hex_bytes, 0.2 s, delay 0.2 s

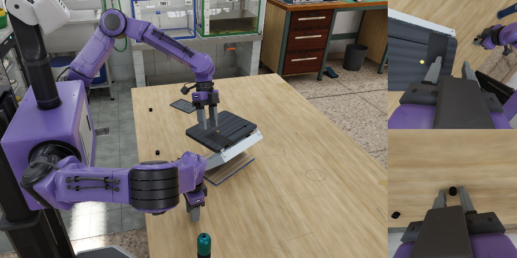R -15 805 712, 0 100 1, 35 1 -94, 34. L 45 593 937, 10 90 -42, -69 -24 -68, 50. Base. Camera 827, -1 55 84, 100 1 0

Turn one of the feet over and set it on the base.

800800800800800800A3674091C71C62AA4A791988800800800
